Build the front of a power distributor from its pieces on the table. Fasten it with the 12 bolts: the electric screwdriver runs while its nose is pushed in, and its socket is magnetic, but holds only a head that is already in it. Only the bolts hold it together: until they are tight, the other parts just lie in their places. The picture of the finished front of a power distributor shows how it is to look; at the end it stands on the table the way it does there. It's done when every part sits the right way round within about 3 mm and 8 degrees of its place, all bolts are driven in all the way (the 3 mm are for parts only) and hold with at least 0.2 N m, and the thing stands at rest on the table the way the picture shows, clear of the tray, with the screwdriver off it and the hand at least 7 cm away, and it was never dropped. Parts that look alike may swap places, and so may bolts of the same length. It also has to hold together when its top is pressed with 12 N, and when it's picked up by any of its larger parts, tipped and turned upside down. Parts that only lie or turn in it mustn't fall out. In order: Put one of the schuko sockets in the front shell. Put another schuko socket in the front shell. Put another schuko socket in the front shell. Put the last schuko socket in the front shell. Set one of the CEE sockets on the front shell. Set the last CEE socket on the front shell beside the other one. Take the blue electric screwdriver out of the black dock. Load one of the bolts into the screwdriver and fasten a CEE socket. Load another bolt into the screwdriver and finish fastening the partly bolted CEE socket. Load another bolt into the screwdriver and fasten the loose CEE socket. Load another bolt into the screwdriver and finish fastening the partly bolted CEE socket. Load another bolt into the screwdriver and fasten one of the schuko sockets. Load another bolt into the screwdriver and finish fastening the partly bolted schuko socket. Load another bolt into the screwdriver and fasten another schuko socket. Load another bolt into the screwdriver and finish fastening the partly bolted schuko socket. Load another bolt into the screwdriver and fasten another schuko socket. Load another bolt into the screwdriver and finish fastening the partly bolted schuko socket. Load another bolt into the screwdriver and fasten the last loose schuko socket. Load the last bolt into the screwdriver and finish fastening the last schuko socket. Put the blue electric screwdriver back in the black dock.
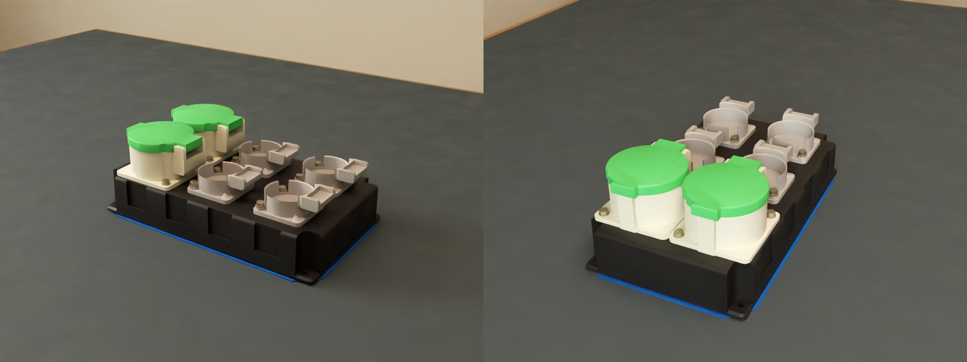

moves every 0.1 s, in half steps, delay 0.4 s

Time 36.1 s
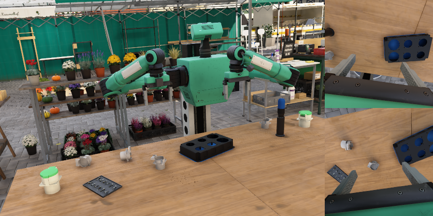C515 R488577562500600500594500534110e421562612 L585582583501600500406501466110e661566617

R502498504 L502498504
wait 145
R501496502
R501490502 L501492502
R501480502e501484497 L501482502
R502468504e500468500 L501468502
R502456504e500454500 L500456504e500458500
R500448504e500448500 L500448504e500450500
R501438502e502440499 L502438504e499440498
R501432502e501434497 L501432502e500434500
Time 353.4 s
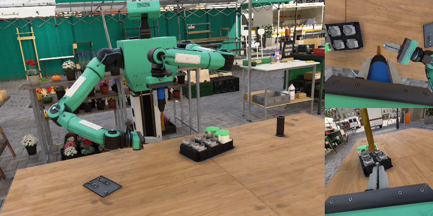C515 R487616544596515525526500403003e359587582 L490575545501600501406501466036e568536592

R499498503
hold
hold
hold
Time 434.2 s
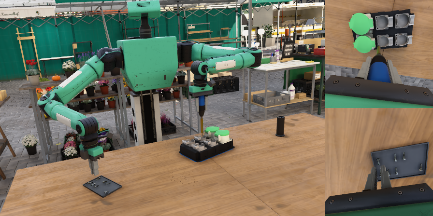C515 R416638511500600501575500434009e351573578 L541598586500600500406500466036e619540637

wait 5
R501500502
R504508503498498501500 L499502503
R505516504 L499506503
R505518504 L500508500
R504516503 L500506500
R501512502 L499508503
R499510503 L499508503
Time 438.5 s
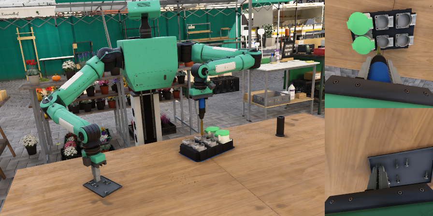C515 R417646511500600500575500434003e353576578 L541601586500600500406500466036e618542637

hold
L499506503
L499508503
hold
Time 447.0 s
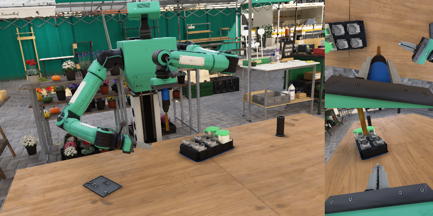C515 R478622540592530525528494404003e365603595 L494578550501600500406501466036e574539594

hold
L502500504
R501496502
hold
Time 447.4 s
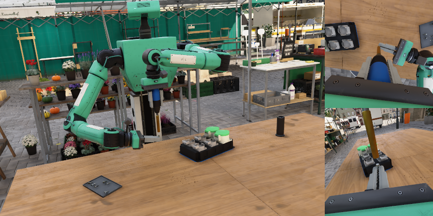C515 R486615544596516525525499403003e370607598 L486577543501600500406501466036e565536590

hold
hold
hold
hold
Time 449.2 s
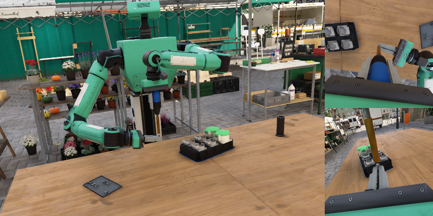C515 R486615544596516525525499403003e370607598 L486578543501600499406501466036e565537591

L502508504
hold
L500504504
L500504504
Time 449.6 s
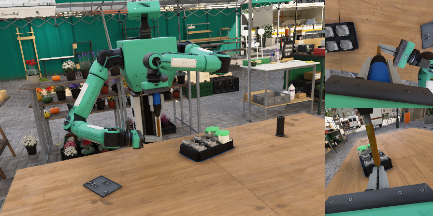C515 R486616544595517525525499403003e370607598 L486581544501600499406500466036e565539591

L499504503
hold
hold
L502504504
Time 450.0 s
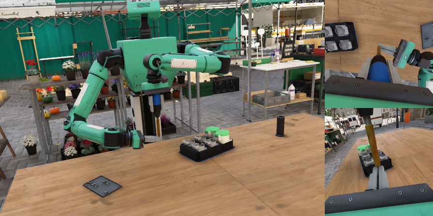C515 R486616544595517525525499403002e370607598 L486581544500600499406500466036e565539591

hold
hold
L502500504
hold
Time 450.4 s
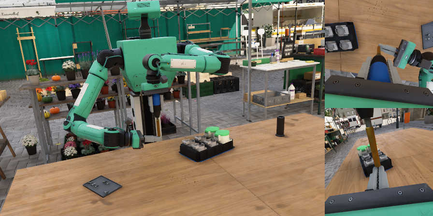C515 R486615544595516525525499403002e370607598 L486582544501600499406501466036e565539591

L502500504
hold
hold
hold
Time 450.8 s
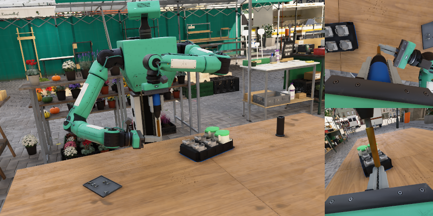C515 R486615544595516525525499403002e370607598 L486582544501600499406501466036e565539591

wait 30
R499498503499500498515
R499498503499500498511
hold
R502498504
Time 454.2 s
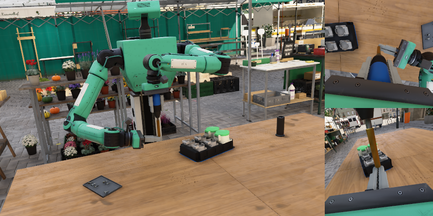C515 R486615544595516525525499403002e370607598 L486582544501600499406500466036e565539591

R499498503 L501490502
R486496499 L501476502
R468496492505500504500 L505460504
R453502480520504519500 L519448514
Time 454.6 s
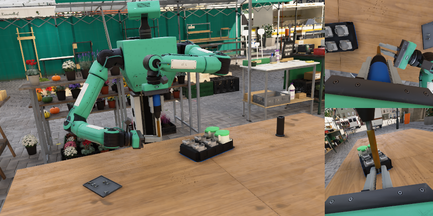C515 R486615544596516525525499403013e370607598 L486583544501600499406501466036e565540591

R444510469535510533500 L542444527e544458514
R443514463542516543500 L569452542e571452529
R446516464547520547496e463440459 L586464553
R448516465548524549500 L594476558e589488549
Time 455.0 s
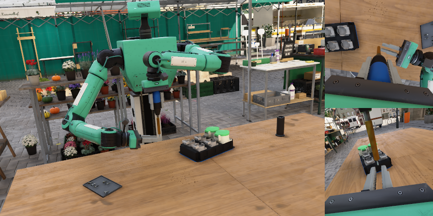C515 R482615542595517525525502403013e368606598 L487578544501600499406500466036e565538591

R450520468548526549500e475452459 L596490559
R451514465542530547500 L595490555e586500560
R453520469542534547500 L594502558
R454510466540538547500 L593502556
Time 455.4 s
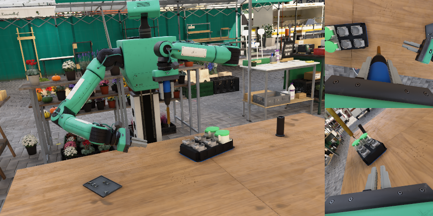C515 R470619535589539523507538408008e359595591 L501569552501600499406500466036e578530596

R456516470538540548500 L594518558
R456514470535544547500 L589532554
R454514471532548546500 L580550549
R453512469529550544500 L566570541e548532570
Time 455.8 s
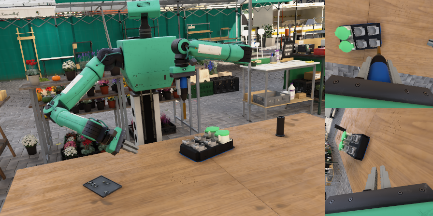C515 R460622527577560520471561426008e354584584 L520569563501600499406500466036e597531609

R453512469526552543500 L554582532
R453514469523554542500 L541578525
R453512469521556541500 L529568520
R450512468518558540500 L516550512
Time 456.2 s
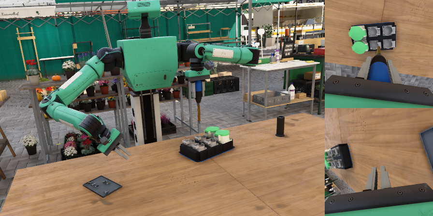C515 R450626520560579515432560458008e352576579 L538577574501600499406500466036e611536625

R448510467513558541500 L506536506
R444512465508560539500 L499516503
R444512465505562538500
R441512459501562536500
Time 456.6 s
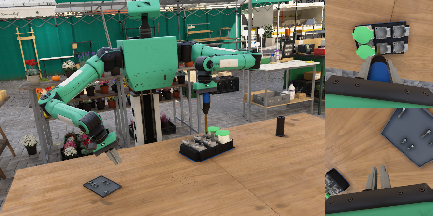C515 R441629513539592510408539499008e353571575 L546594578501600499406500466036e617543636

R444514460498556533500
R453520469497542524500
R469526481497526515500
R485524490498512508500
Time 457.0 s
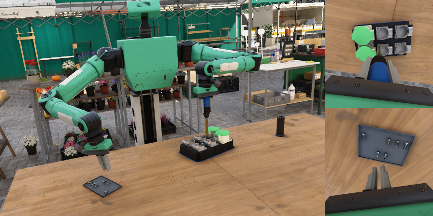C515 R429632506515599504410512542008e356569571 L546597578501600499406500466036e618546637

R497518499
hold
hold
hold
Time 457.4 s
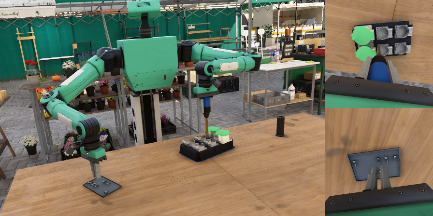C515 R420636499500600500423500564008e359569569 L546597578501600499406500466036e618546637

hold
hold
hold
hold
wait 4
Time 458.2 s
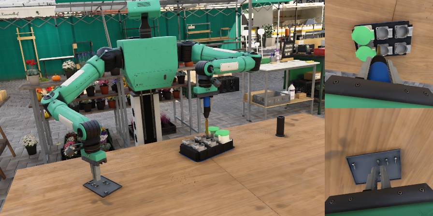C515 R421638499500600500424500564008e360570569 L546597578501600499406500466036e618546637

hold
hold
hold
hold
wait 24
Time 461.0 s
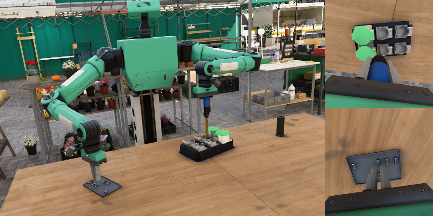C515 R420638499500600500424500564008e360570569 L546597578501600499406500466036e618546637

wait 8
R499500503
R501508502 L499502503
R501516502 L499506503
R501522502500498500500 L499508503
R499524503 L501508502
R500520504 L499508503
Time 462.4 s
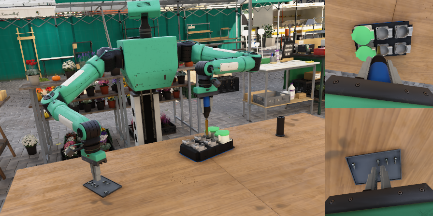C515 R420639499500600500424500564008e360570569 L546597578501600499406500466036e618546637

R502514504 L499506503
R503510501 L501504502
R501510502
R499506503 L501498502
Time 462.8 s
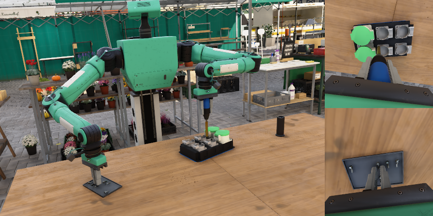C515 R420644499499600500423499564008e361572569 L546600578501600500406501466036e617547638

L502498504
L500498504
hold
L497496504
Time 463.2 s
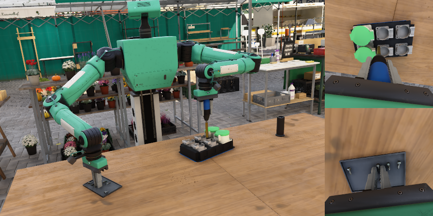C515 R421646499500600500423500564008e362573569 L546601578501600500406500466036e617547638

hold
L498496501
L497496499501500502500
L500496500
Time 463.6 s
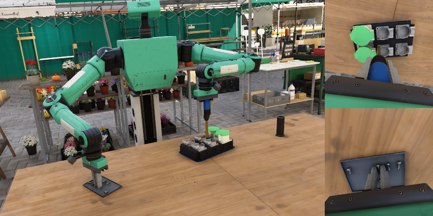C515 R421646499500600500423500564008e362573569 L546601579501600499406500466036e618548638

R498500501500500500492
L501496502
hold
L499494503
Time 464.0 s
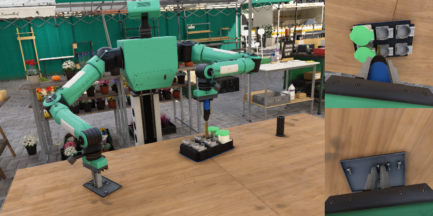C515 R421646499500600500423500564008e362573569 L546601579501600500406500466036e617548638

hold
L499496503
hold
hold
